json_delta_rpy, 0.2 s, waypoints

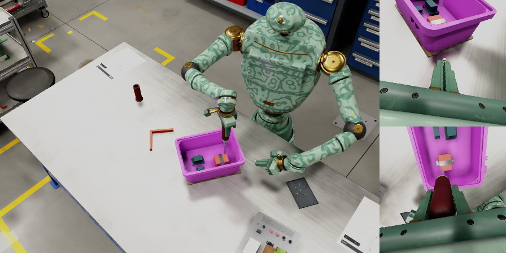R 507 -90 277, 0 0 -100, -71 -71 0, 35. L 480 72 83, 0 -84 -54, -100 0 0, 2. Base. Camera 1448 302 1521, -55 -34 -76, -47 88 -6

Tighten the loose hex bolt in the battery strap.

{"right": {"position": {"x": -17.7, "y": -9.3, "z": 0.0}, "rotation": {"roll": 0.1, "pitch": 0.6, "yaw": -18.0}, "grip": 0.20}, "left": {"position": {"x": -0.5, "y": 0.9, "z": 0.7}, "rotation": {"roll": 0.4, "pitch": 0.1, "yaw": 0.1}, "grip": 0.00}, "base": {"forward": 0.1, "left": 0.7, "turn_left": 0.0}}
